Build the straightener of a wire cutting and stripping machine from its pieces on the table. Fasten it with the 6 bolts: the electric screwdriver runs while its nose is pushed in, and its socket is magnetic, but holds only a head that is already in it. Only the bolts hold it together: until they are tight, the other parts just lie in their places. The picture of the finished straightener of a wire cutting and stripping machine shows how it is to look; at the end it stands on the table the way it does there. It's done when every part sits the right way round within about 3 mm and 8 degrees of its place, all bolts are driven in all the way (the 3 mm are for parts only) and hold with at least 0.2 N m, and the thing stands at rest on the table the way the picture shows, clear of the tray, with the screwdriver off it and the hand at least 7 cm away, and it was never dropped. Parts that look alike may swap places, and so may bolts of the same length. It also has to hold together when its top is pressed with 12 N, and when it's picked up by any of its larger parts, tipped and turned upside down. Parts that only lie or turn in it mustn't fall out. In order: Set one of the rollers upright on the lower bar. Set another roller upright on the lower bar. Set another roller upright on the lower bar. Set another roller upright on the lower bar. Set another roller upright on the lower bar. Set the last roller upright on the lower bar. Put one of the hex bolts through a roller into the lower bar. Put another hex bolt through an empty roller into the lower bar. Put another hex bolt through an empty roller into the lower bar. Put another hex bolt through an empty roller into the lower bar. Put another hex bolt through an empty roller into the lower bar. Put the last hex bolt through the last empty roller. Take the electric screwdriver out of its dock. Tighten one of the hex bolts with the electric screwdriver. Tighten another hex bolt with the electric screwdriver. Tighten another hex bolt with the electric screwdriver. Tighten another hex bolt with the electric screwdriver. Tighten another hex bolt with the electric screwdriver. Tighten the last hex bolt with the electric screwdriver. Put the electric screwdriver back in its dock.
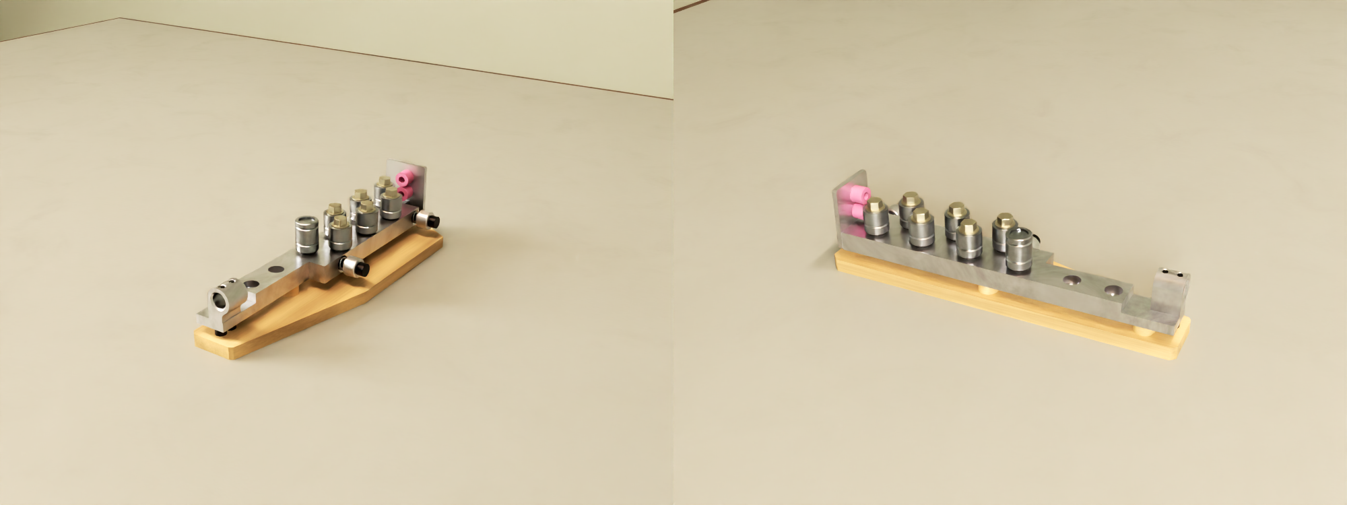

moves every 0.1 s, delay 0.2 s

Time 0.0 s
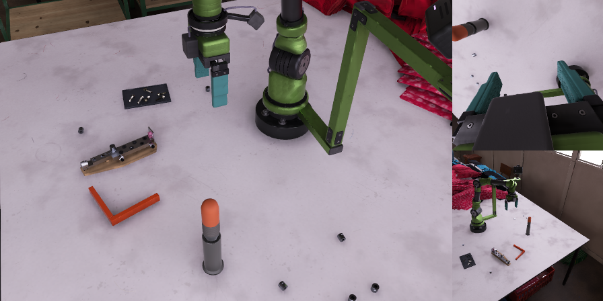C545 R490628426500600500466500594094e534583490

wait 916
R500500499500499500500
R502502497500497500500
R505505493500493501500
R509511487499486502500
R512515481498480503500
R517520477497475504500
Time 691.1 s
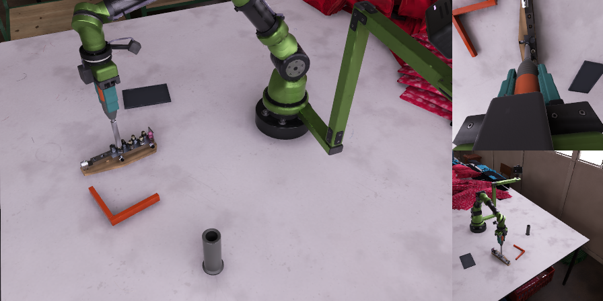C545 R426666463500600500442500582035e499596489

hold
R500504501
R501505500
hold
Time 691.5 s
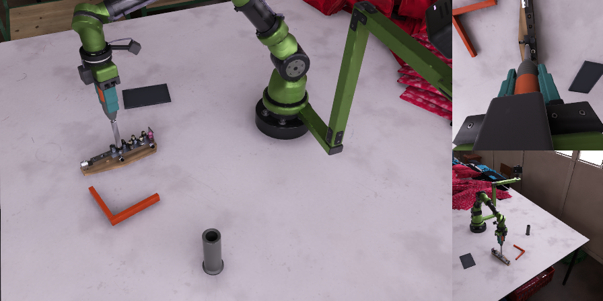C545 R426666463500600500442500582035e499596489

hold
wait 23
R500503500
R500503501499500500500
hold
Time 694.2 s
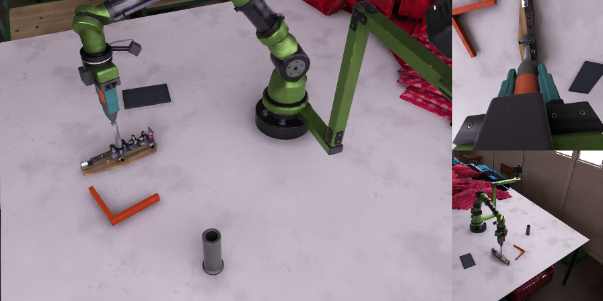C545 R426667463500600500442500582035e499596489

R500503500
hold
R500504500
hold
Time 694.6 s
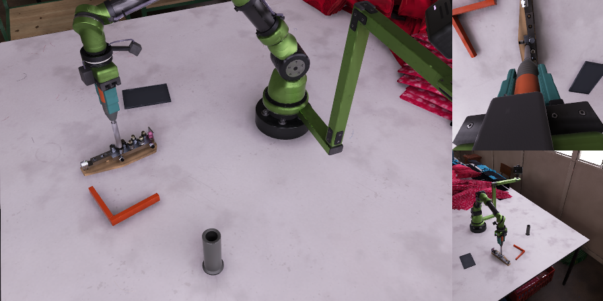C545 R426667463500600500442500582035e499596489

hold
hold
R500504500
hold
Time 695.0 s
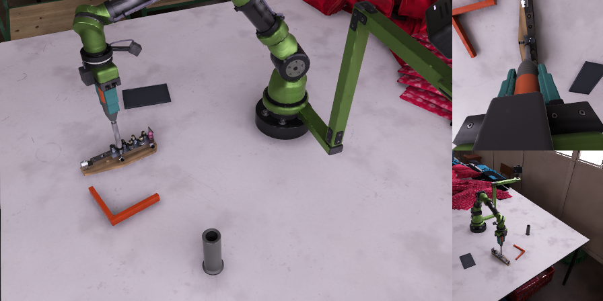C545 R426667463500600500442500582035e499596489

hold
hold
R500504500
hold
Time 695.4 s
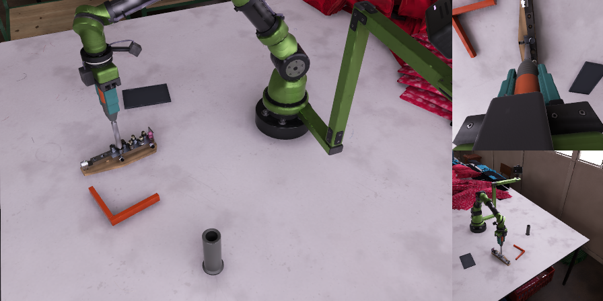C545 R426668463500600500442500582035e499596489

hold
hold
hold
R500504500
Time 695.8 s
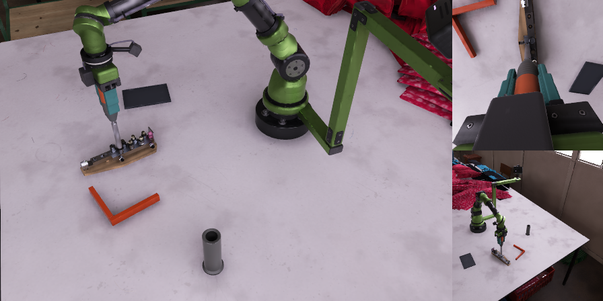C545 R426668463500600500442500582035e498596489

hold
hold
hold
hold
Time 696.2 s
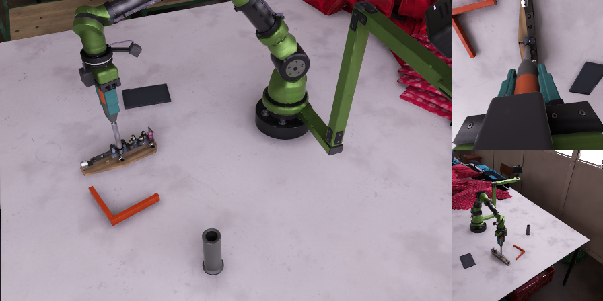C545 R426668463500600500442500582035e498596489

R501504500
hold
hold
R500504500
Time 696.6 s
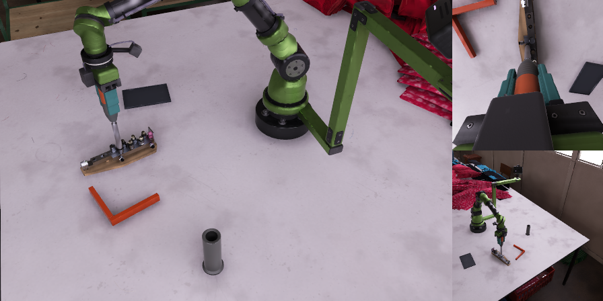C545 R427668463500600500442500582035e498596489

hold
R500504500
hold
R500504500
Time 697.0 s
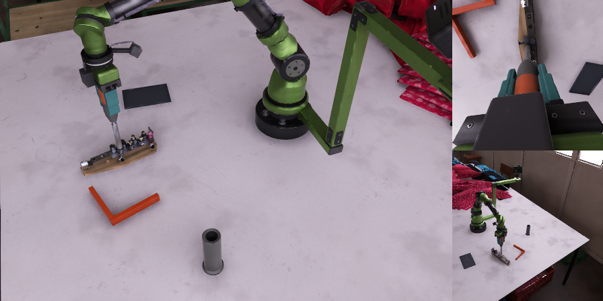C545 R426669463500600500442500582035e499596489

hold
R500504500
hold
hold
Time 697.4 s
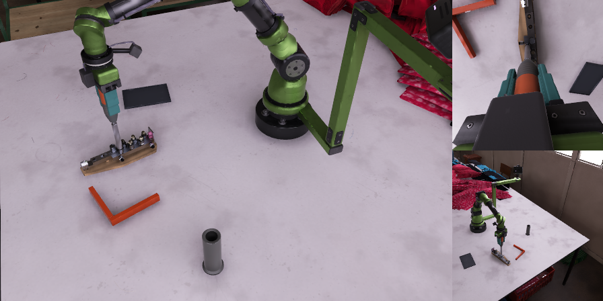C545 R426669463500600500442500582035e498596489

hold
hold
hold
hold
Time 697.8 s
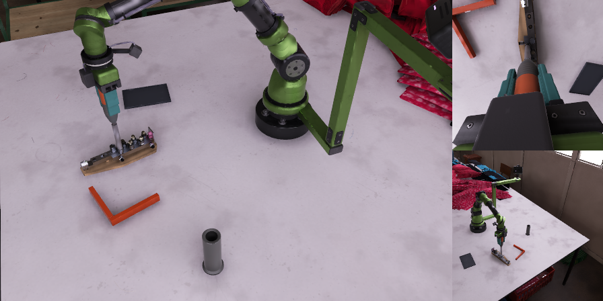C545 R426669463500600500442500582035e498596489

hold
hold
hold
hold
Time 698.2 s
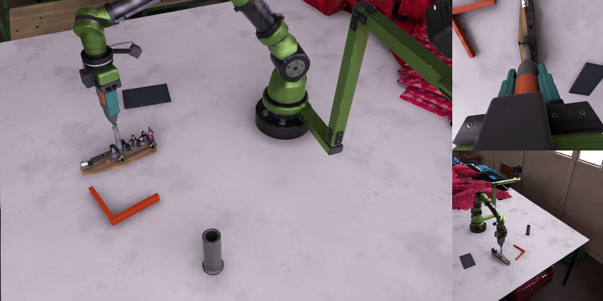C545 R426669463500600500442500582035e498596489

hold
Re501500495
hold
hold
hold
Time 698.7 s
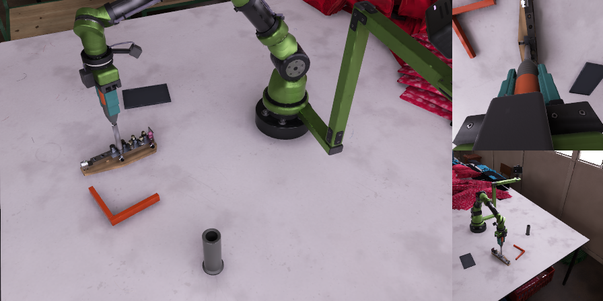C545 R426669463500600499442500582035e499596489

hold
hold
hold
hold
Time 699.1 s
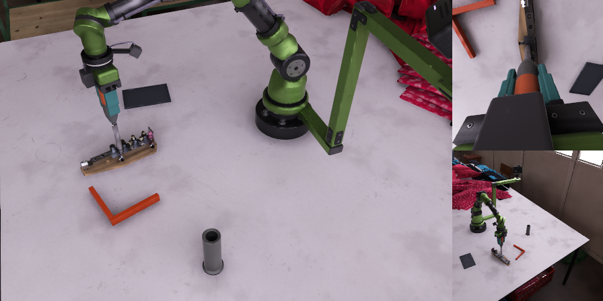C545 R426669463500600499442500582035e499596488

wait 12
R500503500500499500500
R500503500500498500500
R500492500500498500500
R500470500
R500461501
R501475503
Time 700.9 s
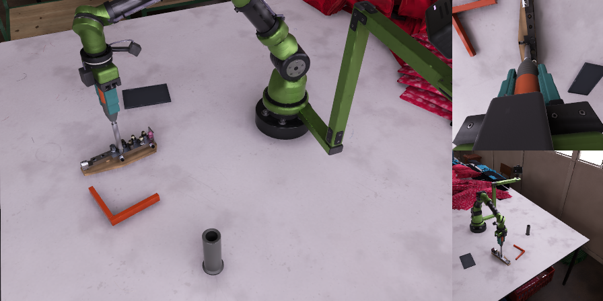C545 R427666463500600500441501581035e499596488

R501497505501500500500
R502510508502501500500
R503513508502502500500
R502510507
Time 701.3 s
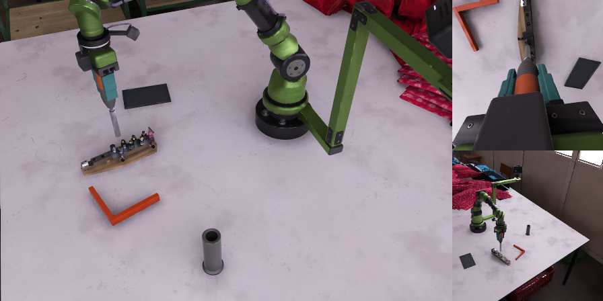C545 R427660465500600501441499581035e501595489

R501505504501501500500
R500502502
hold
R500499500
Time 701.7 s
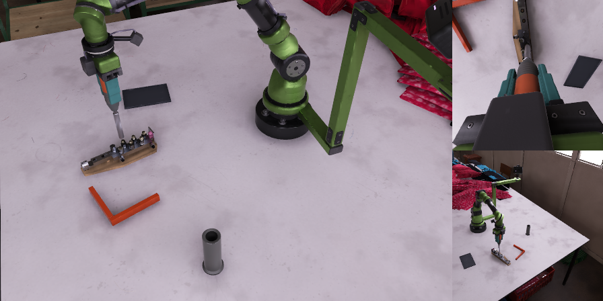C545 R428663467500600502442498582035e501594489

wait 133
R501501500
R503502500500500501500
R502503500
R500503499
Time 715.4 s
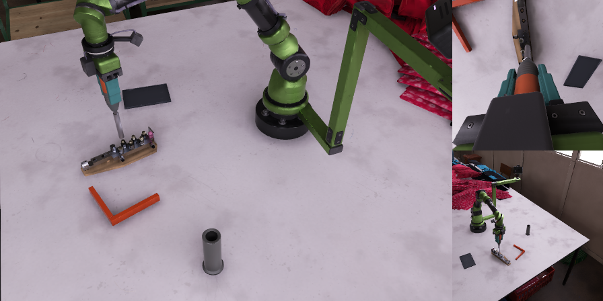C545 R428663467500600502442498582035e501594489

R500503500
R500502500
R500502500
R500502500
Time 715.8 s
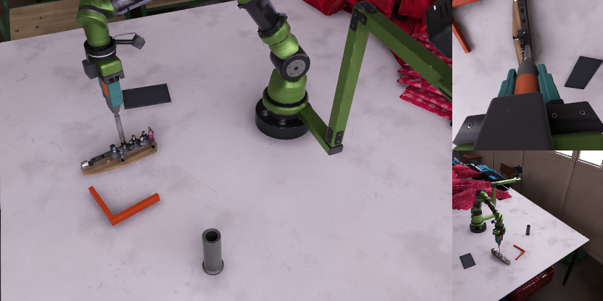C545 R428665467499600503442497582035e502594489

R500502500
R500502500
hold
R500501500
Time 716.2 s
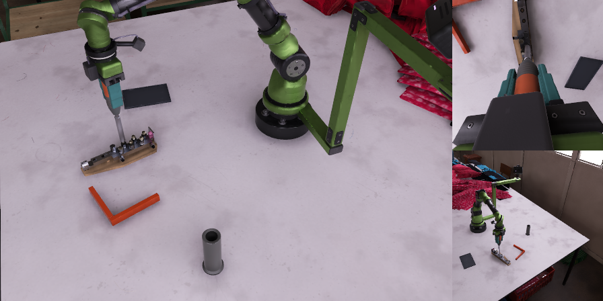C545 R428666467499600503442497582035e502594489

R500501499
R500501499
hold
R500502500
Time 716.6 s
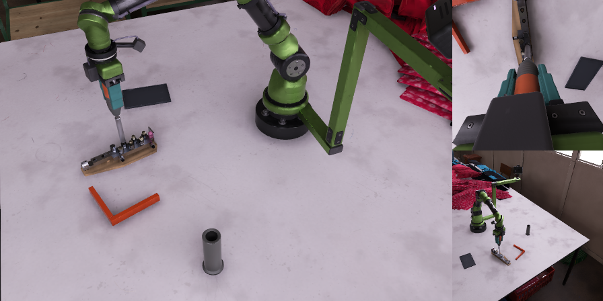C545 R428667467499600503442497582035e501594489

R500503500
hold
R500503500
hold
hold
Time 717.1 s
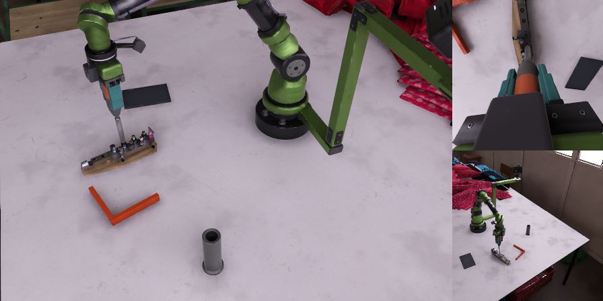C545 R428667467499600503442497582035e501594489

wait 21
R500502501499500500500
R500503502498500500500
R500503503498500500500
hold
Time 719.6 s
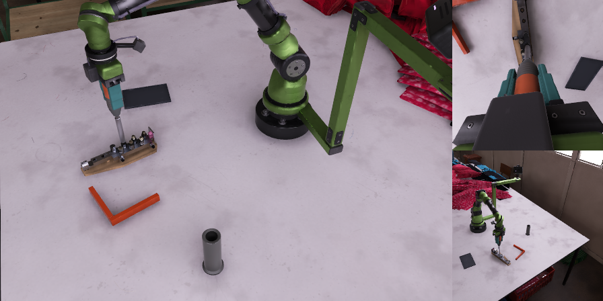C545 R428667467499600502443498582035e501594489

R500503501499500500500
R501504500
hold
hold
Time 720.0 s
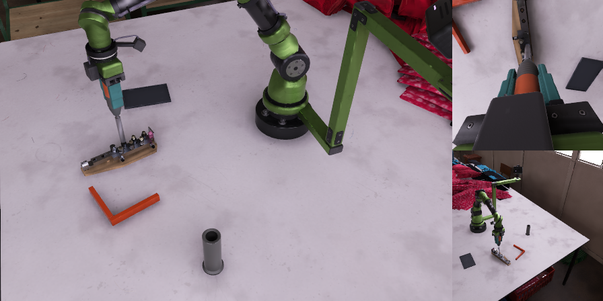C545 R428667468499600500443499582035e502594490

R500504500
hold
hold
hold
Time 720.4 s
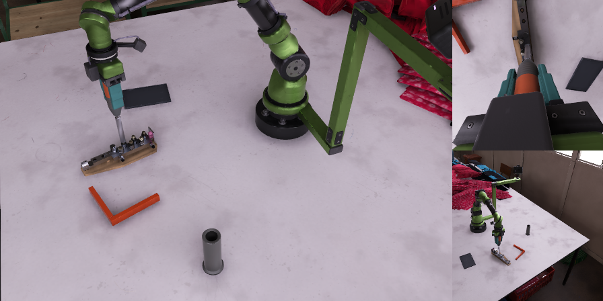C545 R428668468499600500443499582035e502594490

R500504500
hold
R500504500
hold
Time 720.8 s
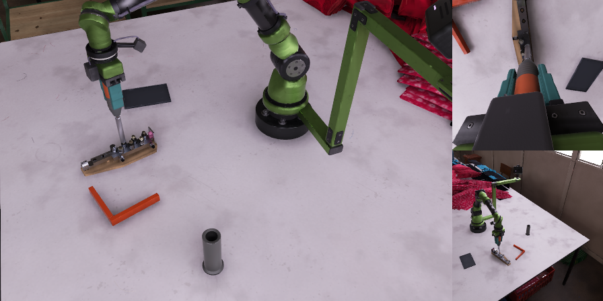C545 R428668468499600500443499582035e501594490

hold
R501504500
hold
hold
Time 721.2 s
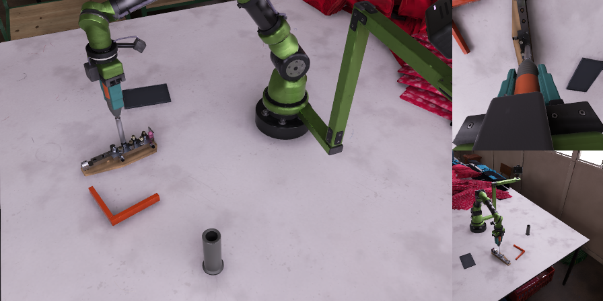C545 R428668468499600500443499582035e501594490

hold
R500504500
hold
hold
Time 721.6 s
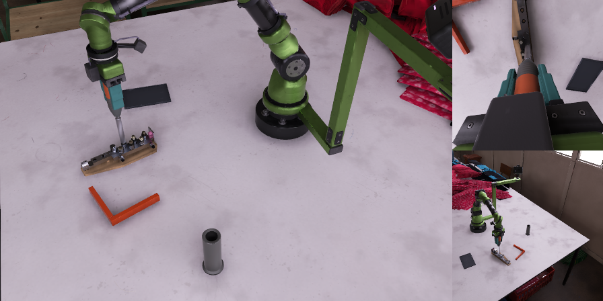C545 R428668468499600500443499582035e502594490

hold
R500504500
hold
hold
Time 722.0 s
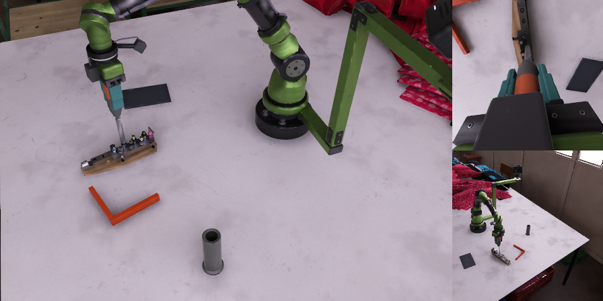C545 R428668468499600500443499582035e501594490

hold
hold
R500504500
hold
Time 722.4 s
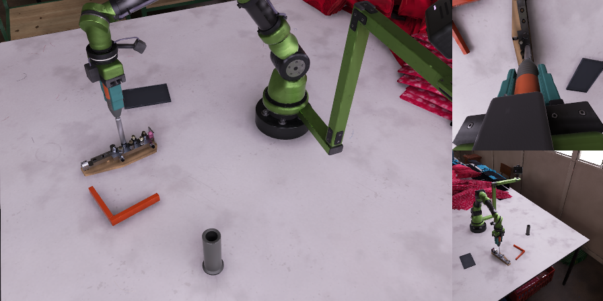C545 R428668468499600500443499582035e501594490

R500504500
hold
hold
R501504500
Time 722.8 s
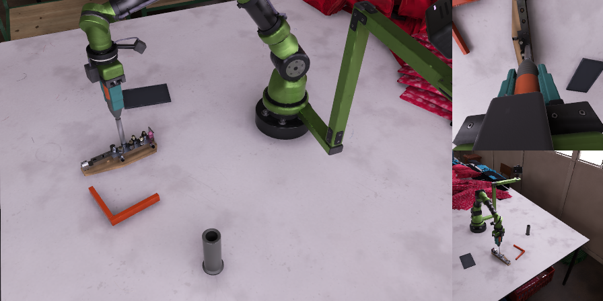C545 R428669468499600500443499582035e501594490

hold
hold
hold
hold
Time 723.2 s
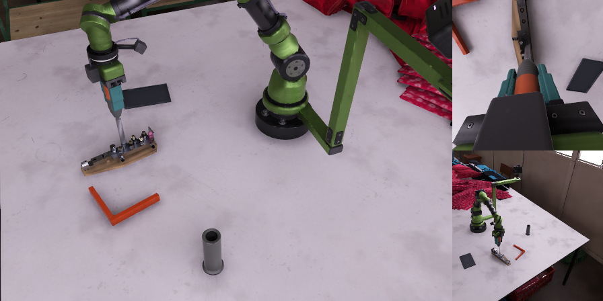C545 R428669468499600500443499582035e501594490

R500503500
hold
hold
hold
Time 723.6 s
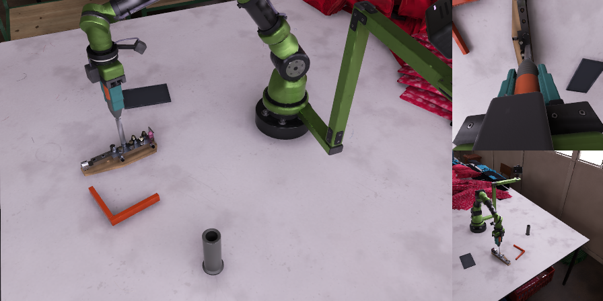C545 R428669468499600500442499582035e501594490

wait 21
R500503500500498500500
R500496500500497500500
R500475500
R500461500
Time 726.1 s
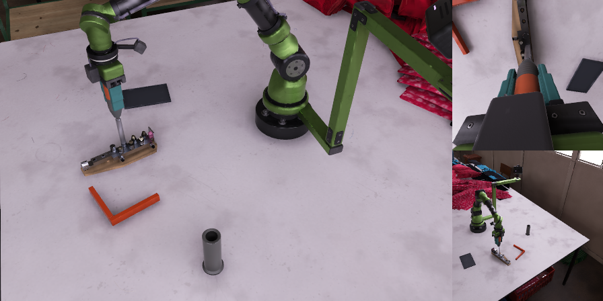C545 R428669468499600500442499581035e501594490

R503470500
R507493499500501501500
R512509497
R514514497500501501500
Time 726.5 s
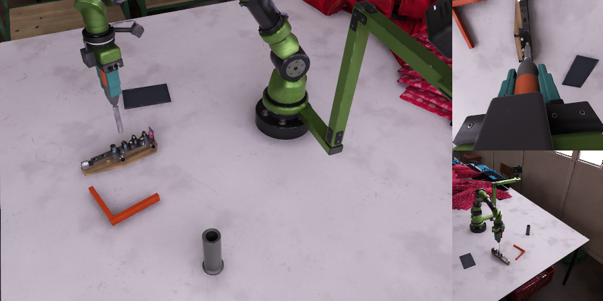C545 R429658468499600500440499580035e503593490

R512511498500502501500
R507506499
R503502500
hold
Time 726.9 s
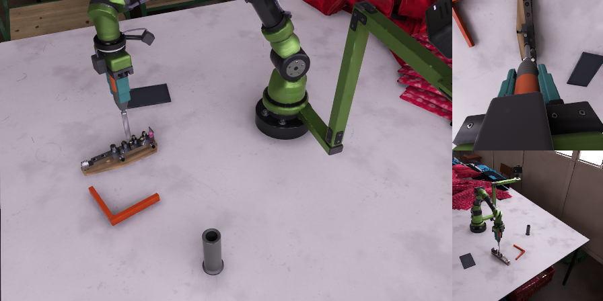C545 R434663467497600500442498582035e508590491

hold
R500499500
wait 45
R499500500
R498502500500500498500
R498503500
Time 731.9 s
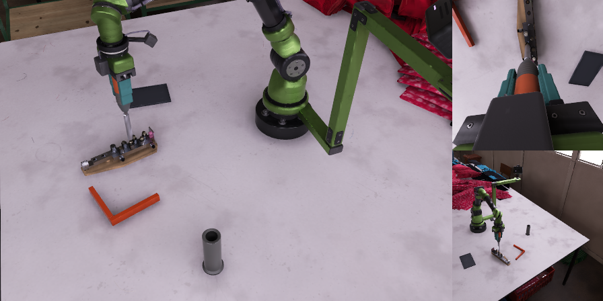C545 R435663467497600500443498582035e508590491

R499503500
R499502500
R499502500
R500502500
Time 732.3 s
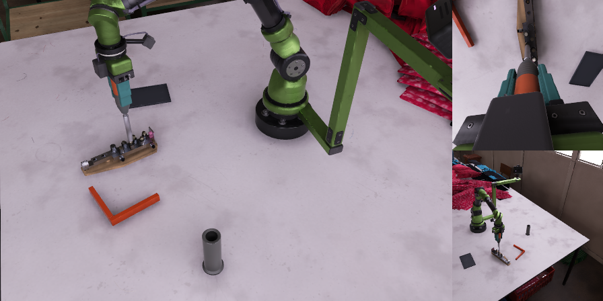C545 R434665467499600500443499582035e507591491

R500501501
R500501501
R500501500
R500501500
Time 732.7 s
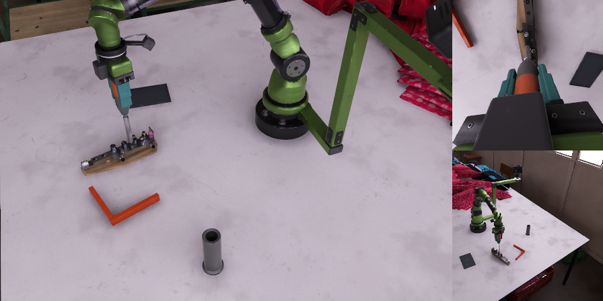C545 R434666467499600500443499582035e506591491

R500501500
hold
R500500500
hold
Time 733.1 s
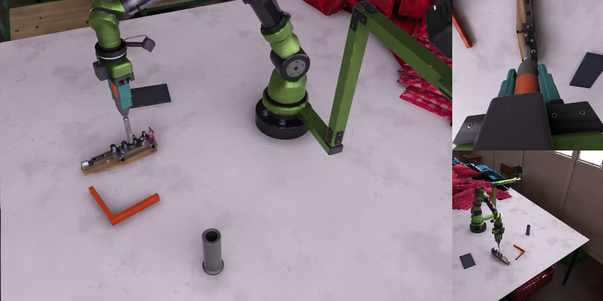C545 R434667467499600500443499582035e506591491

R500501500
R500502499
R501502499
hold
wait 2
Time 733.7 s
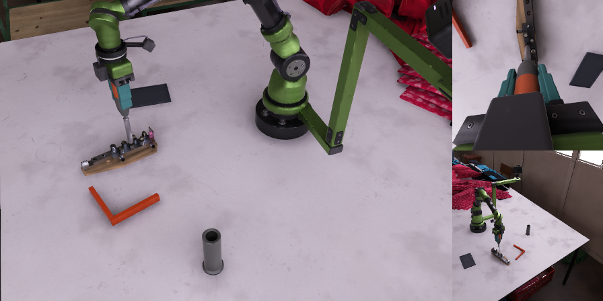C545 R434667467499600501443499582035e506591490

hold
hold
hold
hold
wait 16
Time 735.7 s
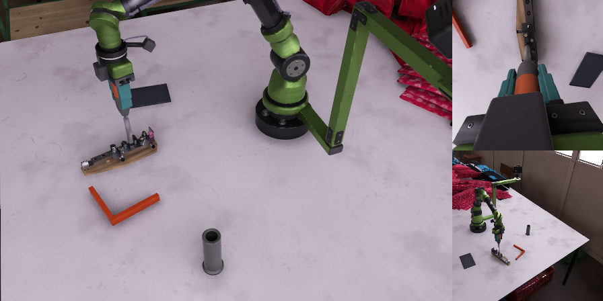C545 R434667467499600501443499582035e506591490

hold
R500502500
R499503500499500499500
R498504500499500498500
hold
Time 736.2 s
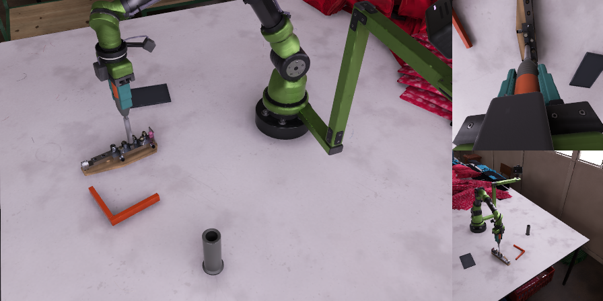C545 R434667467499600501443499582035e506591490

hold
R500504500
hold
hold
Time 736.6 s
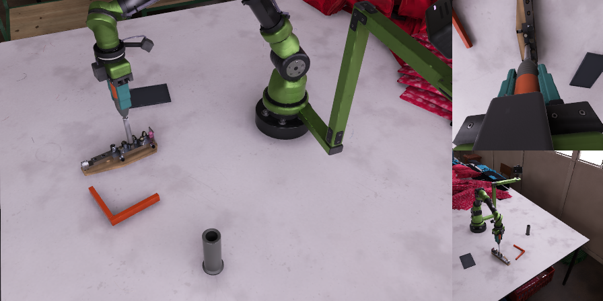C545 R433667467500600500443500582035e505592490

hold
R501504499
hold
R500504499
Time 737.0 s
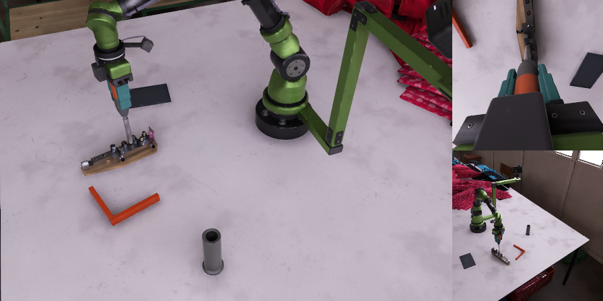C545 R433667467501600500443500582035e505592490

hold
R500504500
hold
R501504500
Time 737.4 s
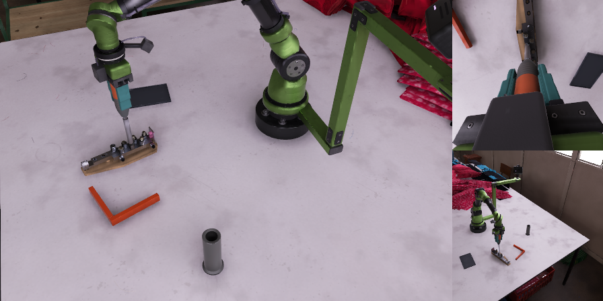C545 R433668467501600500443500582035e505592490

hold
hold
R500504499
hold
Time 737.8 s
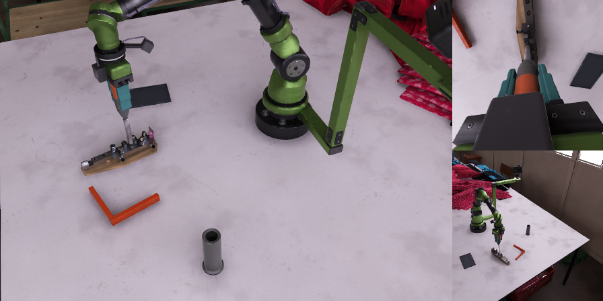C545 R433668467500600500443500582035e505592490

hold
hold
hold
R501504500
